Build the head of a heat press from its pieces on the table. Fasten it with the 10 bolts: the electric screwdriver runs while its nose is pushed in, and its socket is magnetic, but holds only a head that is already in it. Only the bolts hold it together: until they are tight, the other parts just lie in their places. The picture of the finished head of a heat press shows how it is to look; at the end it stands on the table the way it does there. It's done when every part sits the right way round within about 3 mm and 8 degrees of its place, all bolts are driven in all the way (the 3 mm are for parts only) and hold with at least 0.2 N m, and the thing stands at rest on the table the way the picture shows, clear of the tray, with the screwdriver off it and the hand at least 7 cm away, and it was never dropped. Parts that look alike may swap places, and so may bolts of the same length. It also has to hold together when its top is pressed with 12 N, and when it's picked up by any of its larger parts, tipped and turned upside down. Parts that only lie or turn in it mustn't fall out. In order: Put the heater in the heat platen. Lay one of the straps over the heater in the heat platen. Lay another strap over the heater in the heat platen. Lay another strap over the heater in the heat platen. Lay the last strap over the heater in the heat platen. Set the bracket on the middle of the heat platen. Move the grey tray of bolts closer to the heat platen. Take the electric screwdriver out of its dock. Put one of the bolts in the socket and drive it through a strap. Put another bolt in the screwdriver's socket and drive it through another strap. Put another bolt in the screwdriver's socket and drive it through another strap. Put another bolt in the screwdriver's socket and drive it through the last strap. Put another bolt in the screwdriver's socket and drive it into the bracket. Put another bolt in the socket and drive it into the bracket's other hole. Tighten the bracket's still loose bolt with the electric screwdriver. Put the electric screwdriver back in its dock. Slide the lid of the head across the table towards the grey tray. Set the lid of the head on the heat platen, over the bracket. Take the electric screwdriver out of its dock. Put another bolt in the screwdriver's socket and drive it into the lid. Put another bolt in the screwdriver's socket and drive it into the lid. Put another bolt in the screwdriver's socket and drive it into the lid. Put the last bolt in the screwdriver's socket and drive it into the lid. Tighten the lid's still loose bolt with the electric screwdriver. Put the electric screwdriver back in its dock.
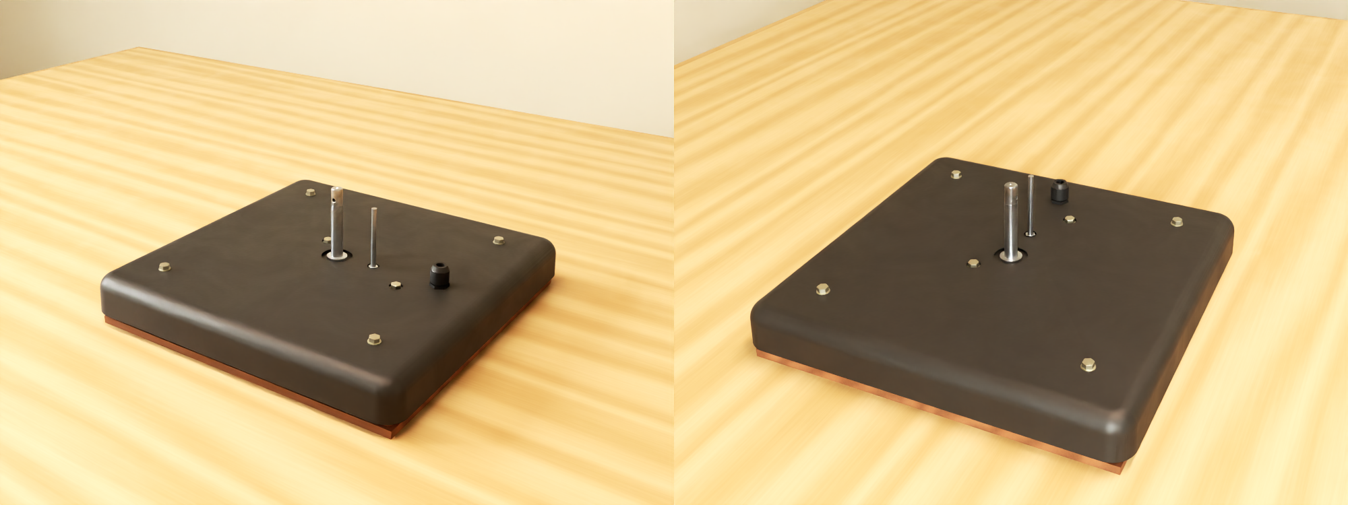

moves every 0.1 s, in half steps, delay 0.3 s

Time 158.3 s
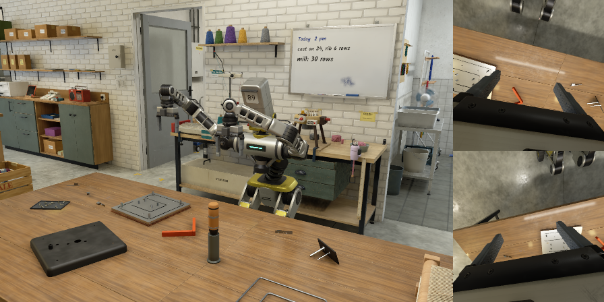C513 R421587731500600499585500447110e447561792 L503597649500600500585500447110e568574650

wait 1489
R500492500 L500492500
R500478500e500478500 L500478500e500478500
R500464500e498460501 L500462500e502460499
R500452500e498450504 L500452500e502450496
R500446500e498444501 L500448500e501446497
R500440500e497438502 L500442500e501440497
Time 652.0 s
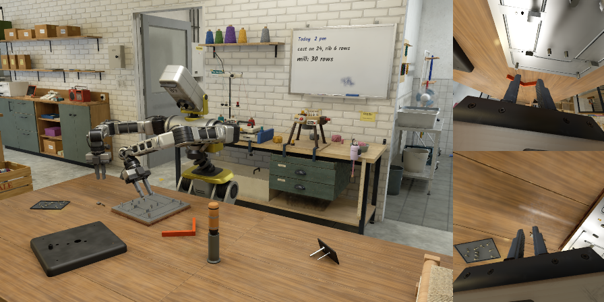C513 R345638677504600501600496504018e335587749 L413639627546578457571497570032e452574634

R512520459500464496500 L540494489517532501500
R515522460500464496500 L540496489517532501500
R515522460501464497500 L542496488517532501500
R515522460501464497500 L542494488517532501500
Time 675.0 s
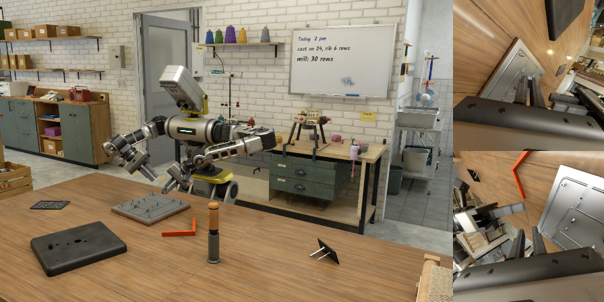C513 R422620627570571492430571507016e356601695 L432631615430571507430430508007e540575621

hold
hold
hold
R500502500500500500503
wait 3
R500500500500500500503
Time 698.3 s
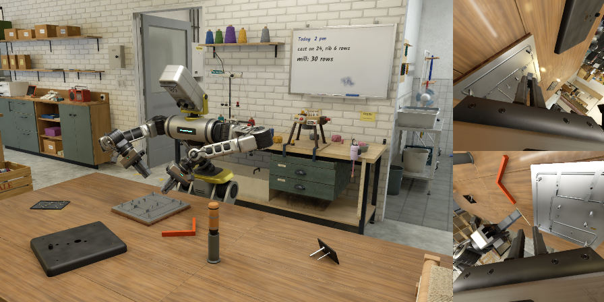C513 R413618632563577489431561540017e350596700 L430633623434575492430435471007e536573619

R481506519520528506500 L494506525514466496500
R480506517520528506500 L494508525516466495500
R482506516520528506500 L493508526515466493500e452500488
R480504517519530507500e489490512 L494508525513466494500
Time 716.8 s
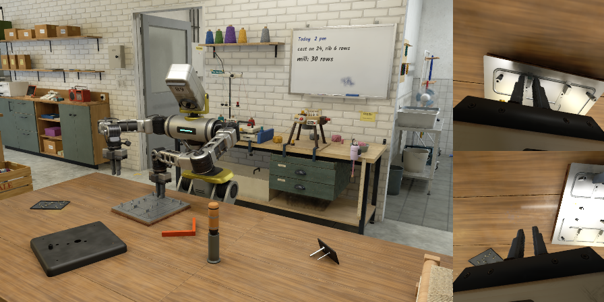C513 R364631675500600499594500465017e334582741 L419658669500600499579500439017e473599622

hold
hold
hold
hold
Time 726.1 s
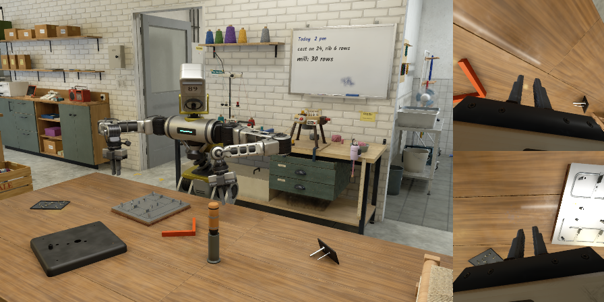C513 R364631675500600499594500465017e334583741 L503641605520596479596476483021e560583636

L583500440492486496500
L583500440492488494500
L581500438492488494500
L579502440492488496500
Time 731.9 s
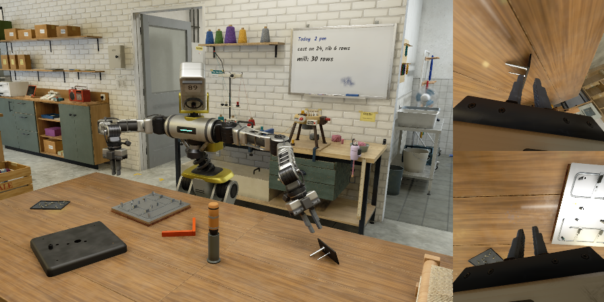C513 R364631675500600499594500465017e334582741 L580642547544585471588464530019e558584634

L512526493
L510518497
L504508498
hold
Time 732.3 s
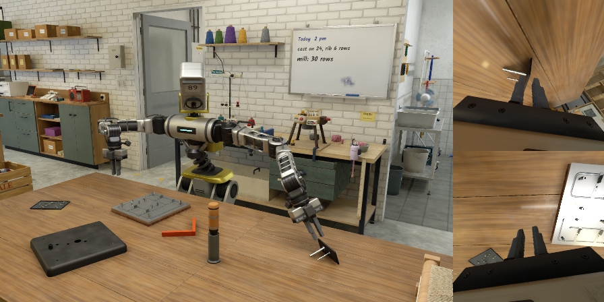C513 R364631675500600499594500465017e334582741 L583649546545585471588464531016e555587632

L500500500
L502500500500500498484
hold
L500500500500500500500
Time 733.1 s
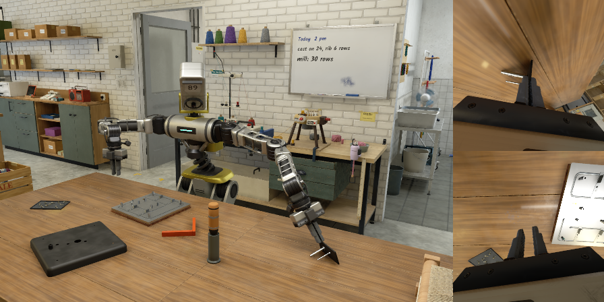C513 R364631675500600499594500465017e334582741 L584652545545585471588464530004e554588631

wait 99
R506500496498496500506 L500492500
R517500487496490502500 L502474500
R527500477492482504500 L494456502500502502500
R538498470488474505500 L478444507504506504500
R542498466486468505506 L457450518508512508500
R542498464486468505500 L430470530511520515500
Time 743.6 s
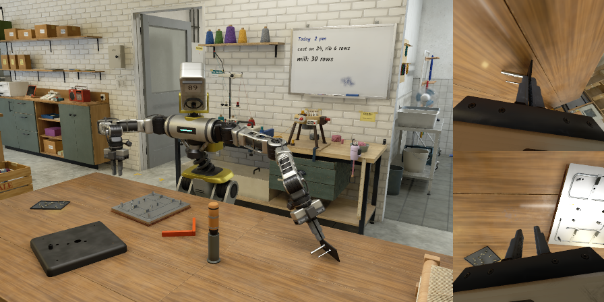C513 R367631673499600497595500470023e334582739 L585648545545585471588464530004e554587631

R544498466488468507504 L414488537515522521500
R544498466488468507500 L410494539517524521500
R544498464486470505505 L410494541517524521500
R546498464486470505500 L412494541517524521500
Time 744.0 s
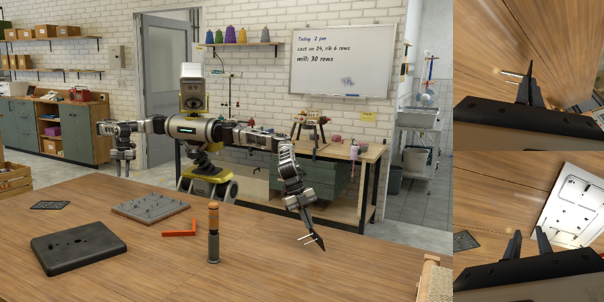C513 R376630666496599486600503493033e335583732 L573640550534590473594470517004e560583636

R546498464486468507504e510498460 L412494541519526521500
R546500462486468507500 L412496543519526521500e502496502
R546498462486468505505 L412494543517524521500
R546498462486468505500 L410492543517524521500
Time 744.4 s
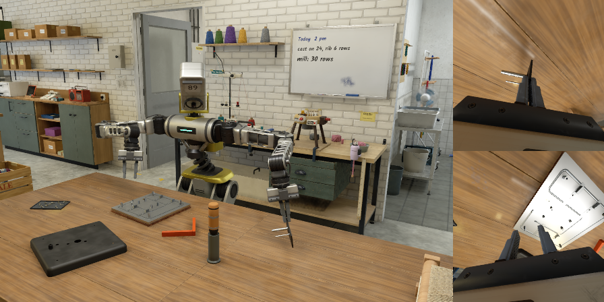C513 R387630658496597475598509517042e337584723 L553639559514597481599485496004e563581640

R546500462486470505504 L410492541517524521500
R546498462486470505500 L410490541517524521500
R546498464486468507505 L410488543517524523500
R546496466486468507500 L409488545519526523500
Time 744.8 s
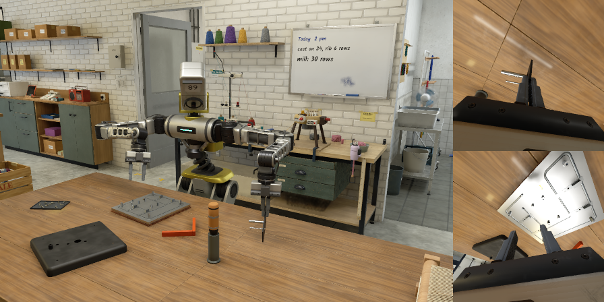C513 R397630649498593464591517539051e340584714 L534637569497600493597502476004e563581640

R546496466488468505505 L414488543517526521500
R548498466488470505500 L412488543517524521500e483500481
R548498468486470505504 L414488543517524521500
R548496468486468505500 L414488543517524521500
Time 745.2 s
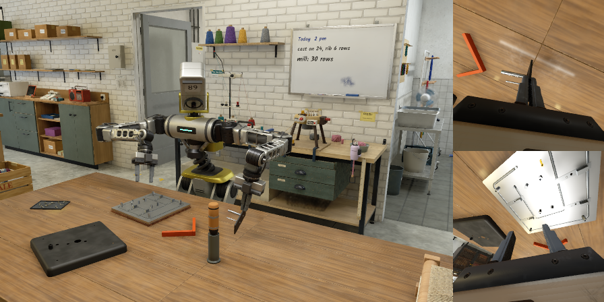C513 R406629642503590456579525555056e344585706 L516635577482598507590519462004e561582637

R548496468486468507505 L415490546517524521500
R548496468486468507500 L416488544517524521500
R548496468486470505500 L418488544517524521500e467508472
R548498466486470505500 L418488544517524521500
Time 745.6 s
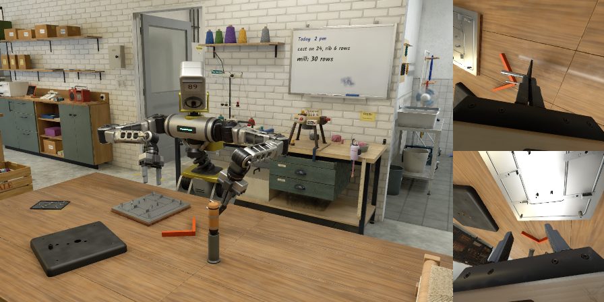C513 R418629634511584448560536571070e348585699 L495633588469591526575540448004e556583632

R550496465486468505500 L418486544517524521500
R550496467486468505500 L418486544517524521500
R548498468486468507505 L428488538515520519500
R550496469486468507500e525492475 L446492529511516513500
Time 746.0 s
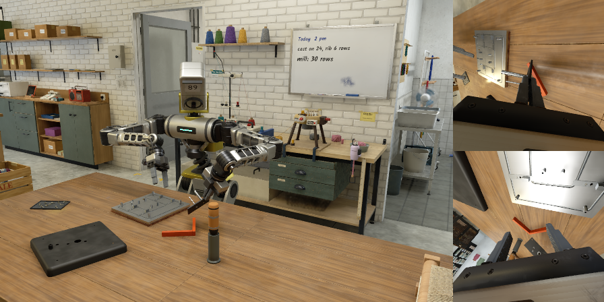C513 R429628627520579443540547579070e353586693 L476630598462581544557558442004e549585626

R550496469486470505497 L467494518508510508500
R548496468488470505500 L486496507
R544498472488472505500
R535498478490476503500
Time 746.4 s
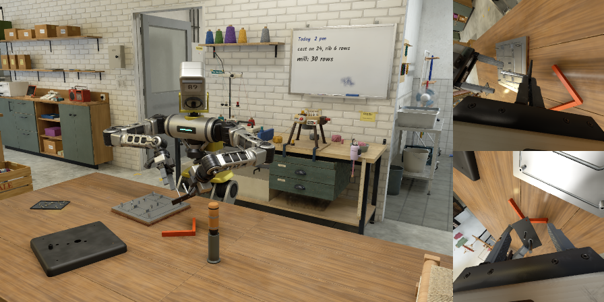C513 R440627619531574440517557580074e359586688 L462628606461572558541570441004e539589621

R523500485494484502500 L500498500500500502500
hold
hold
hold
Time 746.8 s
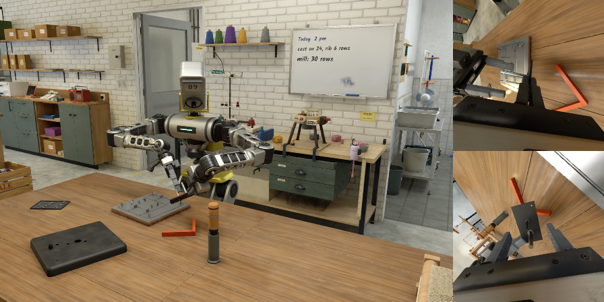C513 R448627614539571441501563577072e364586683 L461628606460571558540570442004e538589621

hold
R500500500
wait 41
R502502498500500500496
R507514490
R513524485498500500496
R515526481
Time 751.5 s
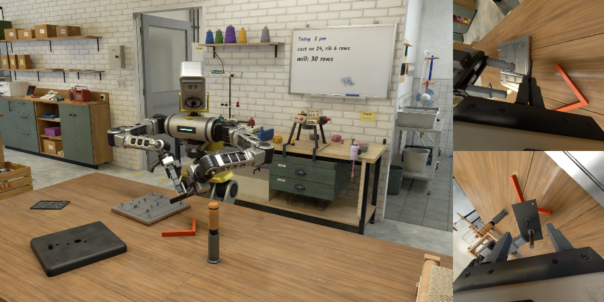C513 R449627613540570442499564577072e365586683 L461628606460571558540571441004e538589621

R513524481
R513518485
R509514488
R504508494
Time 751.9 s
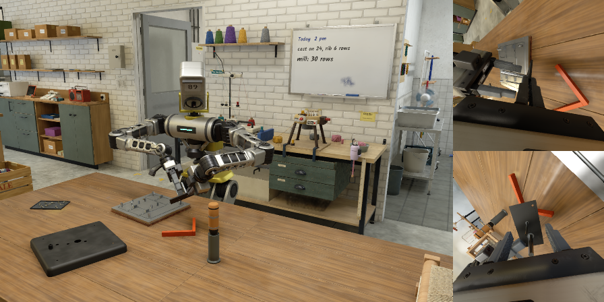C513 R452631610540570441499565576066e368588681 L461628606460571558540571441004e538589621

R500502498
R500500500500500500460
R500500500500500500460
R500500500500500500460
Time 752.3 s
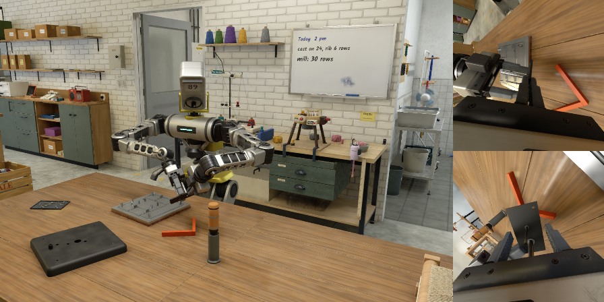C513 R454634607540570441499565576066e371590679 L461628606460571558540571441004e538589621

R500498500500500500490 L500500500
R500498500500500500490
R500498500500500500490
hold
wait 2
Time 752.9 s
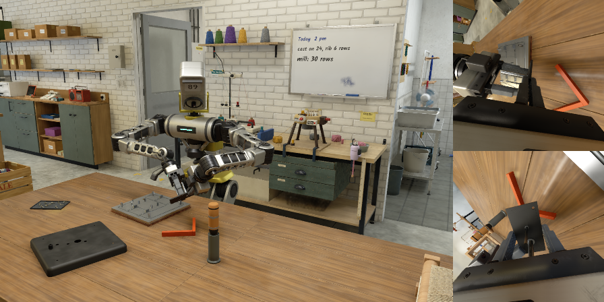C513 R454634607540570441499565576054e371590679 L461628606460571558540571442004e538589621

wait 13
L500500500500500500515
L500500500500500500512
hold
R500500500
L504494496
L511482487
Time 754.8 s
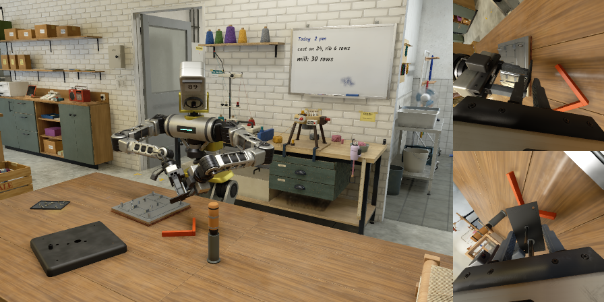C513 R454634607540570441499565576054e371590679 L461628606460571558540571442016e538589621

L517468475500500500503
L524456465
L526454463
L522462471
L513476481
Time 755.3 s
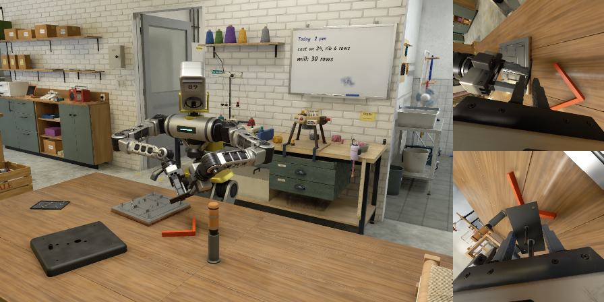C513 R454634607540570441499565576054e371590679 L463624603460571558540571442018e538588620

L506488492
L502498498500500500504
hold
L500500500500500500497
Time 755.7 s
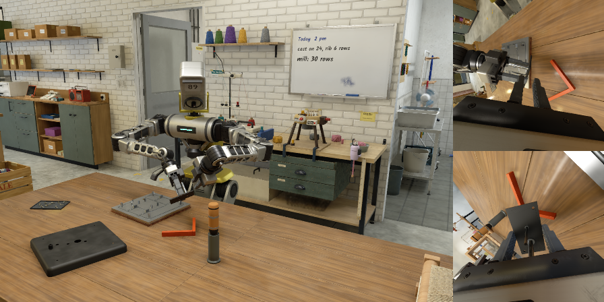C513 R454634607540570441499565576054e371590679 L468616597460571558540571442019e537585619

hold
hold
hold
hold
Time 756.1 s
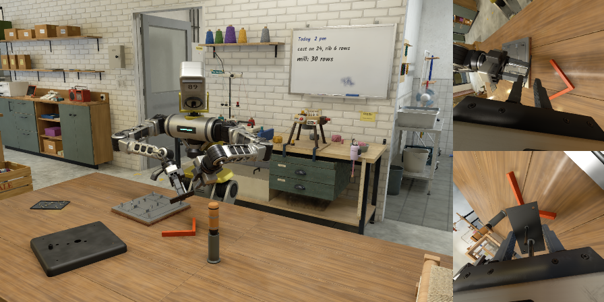C513 R454634607540570441499565576054e371590679 L468616596460570558540571442020e537585619

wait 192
R498500502
R487502509504506500500 L502496496
R475506519512512501500 L504490492
R462508530518518503500 L507488490
R454510540522522505500 L507488488
R450512541526524505500
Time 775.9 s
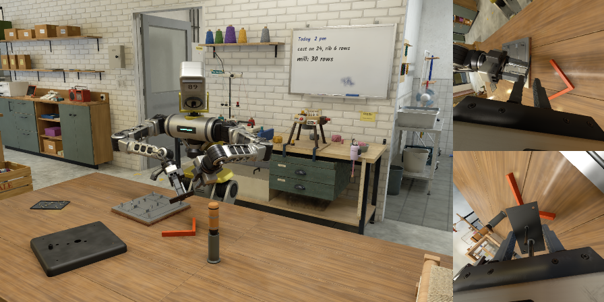C513 R453635608539571441500564577054e371590680 L468615596460570558540571442020e536585619

R452512542526524505500e481480509
R452510541526524505500 L500500500e502492500
R452510544526524505500
R450512543526524505500
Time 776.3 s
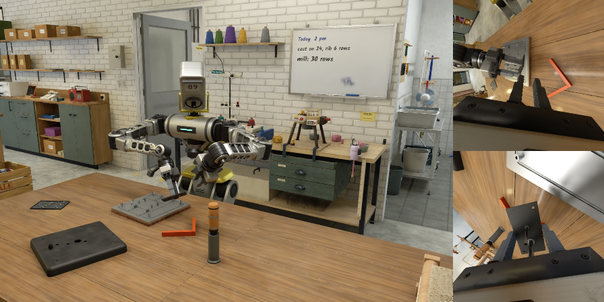C513 R443637616528581449511550586054e366589682 L469613594460570558539571442020e535584619

R452514541526524505500
R452512542524524505500
R452510543524524505500
R452510543526524505500
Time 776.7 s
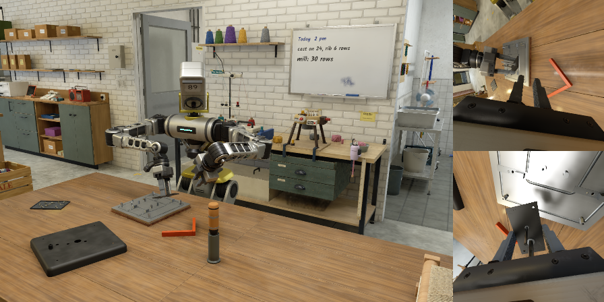C513 R432640625517591461526534590054e362585685 L469613594460571558540571442020e536583619

R454512542526524505500
R454510542526524505500
R454510544526524505500
R458516538522520505500
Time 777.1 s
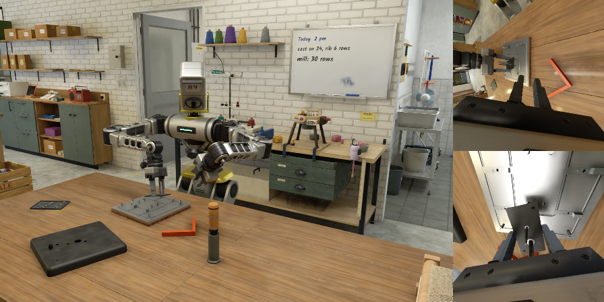C513 R421643635507597477542518589054e358585688 L469613594460571558540571442020e536583619

R464524532518518505500
R479532519512512503500e496506506
R494534508
R500522502
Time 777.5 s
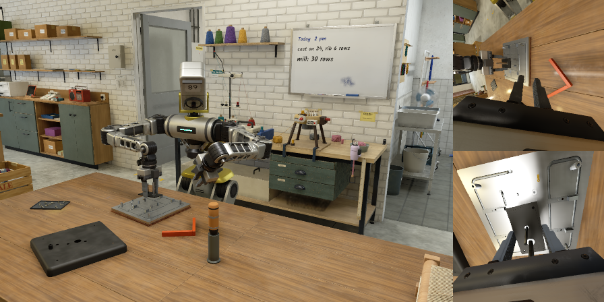C513 R411646644501600495557504582054e354585692 L469613594460571558540571442020e536583619

hold
hold
hold
hold
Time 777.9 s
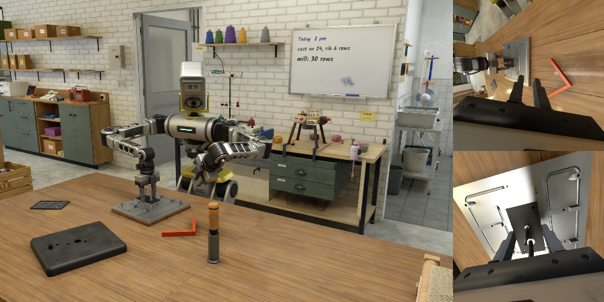C513 R409653647500600500561500579054e354587693 L469613594460571558540571442020e536583619

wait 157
R500502500
R500506502
R500508502498500500500
R500508502
R500506502
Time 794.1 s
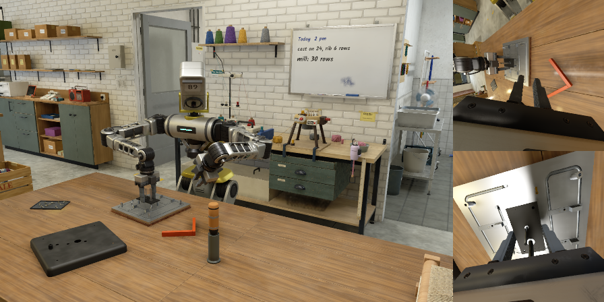C513 R409653647500600500561500579054e354587693 L469613594460571558540571442020e536583619

hold
hold
hold
hold
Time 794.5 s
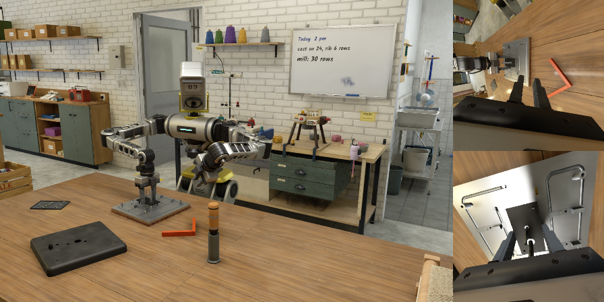C513 R409655647500600499561501579054e354588693 L469613594460571558540571442020e536583619

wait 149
R500500500500500500515
R500500500500500500509
hold
hold
hold
hold
hold
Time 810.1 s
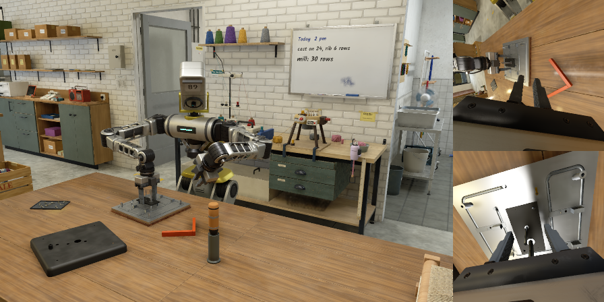C513 R409655647500600499561501579063e354588693 L469613594460571558540571442020e536583619

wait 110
E496500
E477502
E446505
E412508
E388510
E380511
E390510
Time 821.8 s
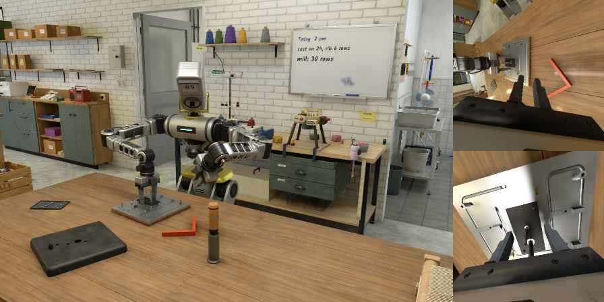C513 R409655647500600499561501579063e354588693 L469613594460571558540571442020e536583619

E416507
hold
hold
hold
